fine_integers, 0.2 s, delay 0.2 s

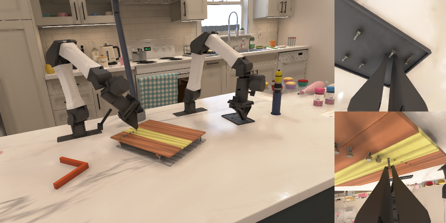R 264 -82 61, 4 69 -72, -100 6 0, 6. L 339 442 16, 3 -13 -99, 96 27 0, 9. Camera 1169 -317 412, -88 38 -30, 41 91 -7
26402,-8213,6132,-17192,18208,6896,623,33926,44197,1585,18247,24197,-1303,922

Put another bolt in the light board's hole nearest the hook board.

26387,-8248,5914,-17206,18206,6900,442,33924,44198,1585,18267,24183,-1306,928
